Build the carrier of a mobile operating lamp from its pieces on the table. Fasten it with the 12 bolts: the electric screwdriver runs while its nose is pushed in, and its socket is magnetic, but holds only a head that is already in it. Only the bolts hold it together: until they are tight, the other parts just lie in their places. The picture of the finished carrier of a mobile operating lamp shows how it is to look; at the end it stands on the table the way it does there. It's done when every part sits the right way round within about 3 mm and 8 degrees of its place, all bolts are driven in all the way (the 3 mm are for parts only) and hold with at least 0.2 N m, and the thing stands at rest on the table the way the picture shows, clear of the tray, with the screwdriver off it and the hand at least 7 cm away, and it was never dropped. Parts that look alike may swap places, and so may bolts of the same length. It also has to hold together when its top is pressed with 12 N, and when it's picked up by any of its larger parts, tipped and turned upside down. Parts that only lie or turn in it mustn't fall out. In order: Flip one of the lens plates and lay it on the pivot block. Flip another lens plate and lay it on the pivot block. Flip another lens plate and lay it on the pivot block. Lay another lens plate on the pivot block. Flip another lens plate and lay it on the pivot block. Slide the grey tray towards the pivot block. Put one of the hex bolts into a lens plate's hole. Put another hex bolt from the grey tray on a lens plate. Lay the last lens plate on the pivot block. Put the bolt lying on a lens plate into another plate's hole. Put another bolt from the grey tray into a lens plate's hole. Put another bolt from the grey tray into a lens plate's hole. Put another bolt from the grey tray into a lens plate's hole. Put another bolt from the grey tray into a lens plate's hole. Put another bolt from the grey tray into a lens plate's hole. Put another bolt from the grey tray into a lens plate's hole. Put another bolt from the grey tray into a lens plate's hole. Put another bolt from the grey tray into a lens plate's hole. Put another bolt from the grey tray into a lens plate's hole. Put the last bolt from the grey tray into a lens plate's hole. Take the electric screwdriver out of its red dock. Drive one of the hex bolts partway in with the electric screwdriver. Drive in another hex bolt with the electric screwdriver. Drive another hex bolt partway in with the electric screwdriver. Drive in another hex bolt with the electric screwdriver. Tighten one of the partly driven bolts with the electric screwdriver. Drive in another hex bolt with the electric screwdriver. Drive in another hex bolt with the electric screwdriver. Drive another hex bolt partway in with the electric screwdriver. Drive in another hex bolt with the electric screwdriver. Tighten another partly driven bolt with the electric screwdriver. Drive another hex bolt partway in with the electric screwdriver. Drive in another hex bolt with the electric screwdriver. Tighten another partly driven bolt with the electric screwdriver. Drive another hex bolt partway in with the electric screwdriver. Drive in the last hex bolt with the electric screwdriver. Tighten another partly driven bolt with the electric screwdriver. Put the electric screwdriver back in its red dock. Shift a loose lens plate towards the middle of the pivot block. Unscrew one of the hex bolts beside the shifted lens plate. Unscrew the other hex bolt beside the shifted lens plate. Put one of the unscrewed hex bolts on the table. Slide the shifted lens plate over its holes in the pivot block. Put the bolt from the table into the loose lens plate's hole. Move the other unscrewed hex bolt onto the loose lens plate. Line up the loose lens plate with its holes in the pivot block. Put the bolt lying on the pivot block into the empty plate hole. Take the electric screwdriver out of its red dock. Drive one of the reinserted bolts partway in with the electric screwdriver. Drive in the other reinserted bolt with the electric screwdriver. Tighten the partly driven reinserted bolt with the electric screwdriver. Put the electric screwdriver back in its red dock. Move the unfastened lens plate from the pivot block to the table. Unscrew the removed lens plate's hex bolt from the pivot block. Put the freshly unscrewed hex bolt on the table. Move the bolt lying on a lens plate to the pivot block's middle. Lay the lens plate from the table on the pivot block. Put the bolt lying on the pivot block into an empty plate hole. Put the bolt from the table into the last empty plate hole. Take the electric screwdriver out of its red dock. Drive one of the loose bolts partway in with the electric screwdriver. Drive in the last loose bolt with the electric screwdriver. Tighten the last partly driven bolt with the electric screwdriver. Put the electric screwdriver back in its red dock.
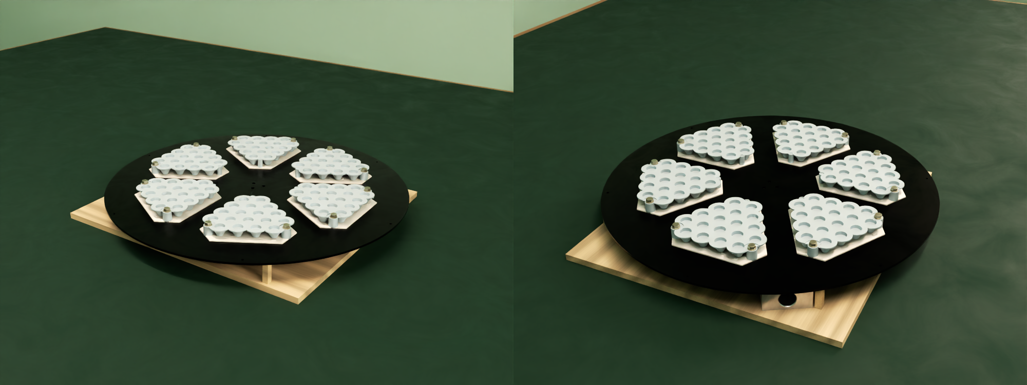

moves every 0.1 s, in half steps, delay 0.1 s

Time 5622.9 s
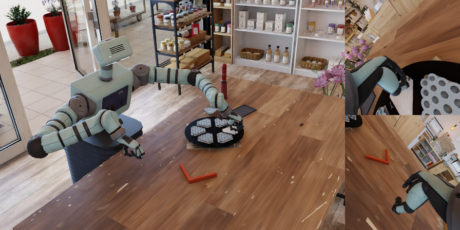C529 R444717553502600500589498454018t514518591i514560592m505536562e353688541 L566744637496600500402496482000t515466589i516456592m505462554e518696703

L493498499501448499500e494494445
L494498497501450499500t500499500
L494498497500460500500
L494496497500472500500
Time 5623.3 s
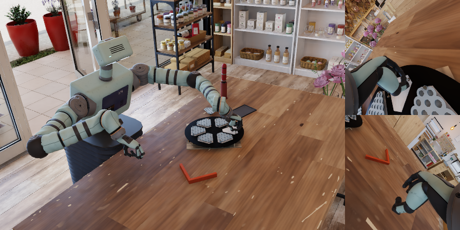C529 R444717553502600500589498454018t514518591i514560592m505536562e353688541 L566744637497600499414497448000t515466589i516456592m505462554e517694694

L494496497500486500500
hold
Lt500499500
hold
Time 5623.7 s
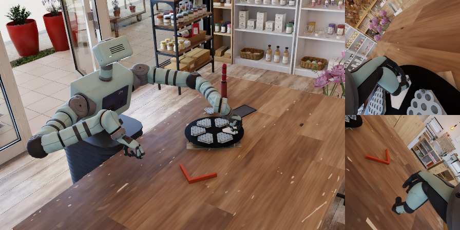C529 R444717553502600500589498454018t514518591i514560592m505536562e353688541 L566744637497600499418497443000t515466589i516456592m505462554e516694692

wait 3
Lt499500500i501503498m500501501
Lt500504501i500498499m500501504
Lt500508502i499493500m500501506
Lt500509502i499491500m500501507
Lt500508502i499492500m500500505
Lt499504500i499496500
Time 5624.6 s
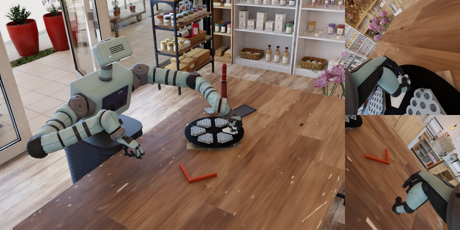C529 R444717553502600500589498454018t514518591i514560592m505536562e353688541 L565744636497600499418497443004t515473591i515448592m505464560e516694691

Lt500501500
hold
hold
hold
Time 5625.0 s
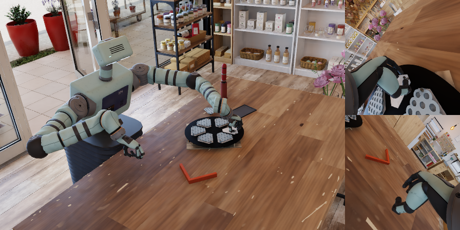C529 R444717553502600500589498454018t514518591i514560592m505536562e353688541 L565744636497600499418497443008t515475591i515446592m505463562e516694691

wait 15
L499498504500510500500
L500498503500526500500
L500496503500544500500
L500496503500564500500
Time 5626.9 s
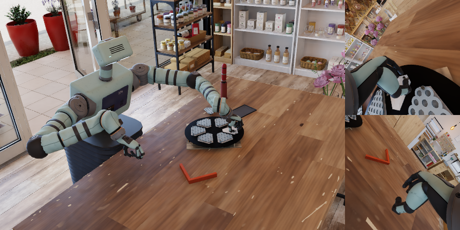C529 R444717553502600500589498454018t514518591i514560592m505536562e353688541 L566744636497600500408497460008t515475591i515446592m505463562e517695697

L501498504499574499500
L501498504497576500500
L500496503499578501500
L499496501499578501500
